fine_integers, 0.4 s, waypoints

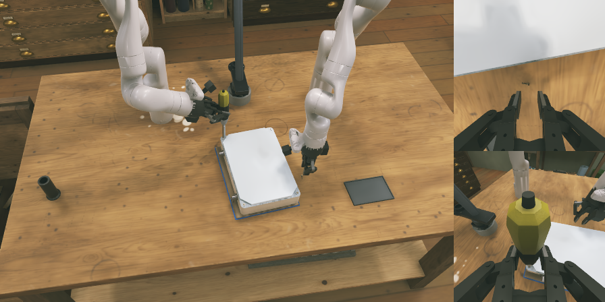R 269 -111 215, -27 77 -58, 94 34 0, 32. L 430 167 58, 0 0 -100, -100 9 0, 28. Camera 1148 -214 1131, -61 8 -79, 14 99 0
26896,-11145,21477,-13065,-18597,-6810,3234,42952,16676,5810,-21205,23138,23,2802

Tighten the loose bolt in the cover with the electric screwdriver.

26917,-11267,21263,-13035,-18606,-6626,11,42954,16669,5811,-21203,23141,25,2800
